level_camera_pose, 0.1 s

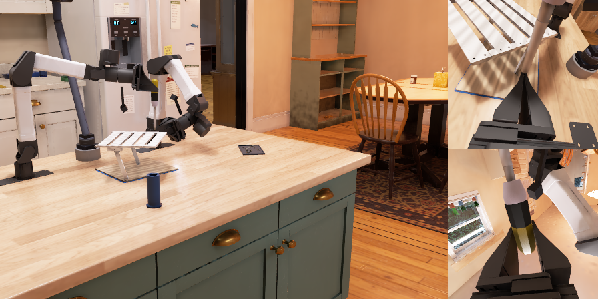R -272 256 1919, 97 12 20, -20 1 98, 27. L -270 414 1923, -67 36 -65, -70 -1 72, 1. Camera 548, 0 25 97, 100 0 0
R432564730597512520480501598027 L432603731433536435430499572001

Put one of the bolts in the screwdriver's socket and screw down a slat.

R432564730597512520480501598017 L433603731433536435430499572000
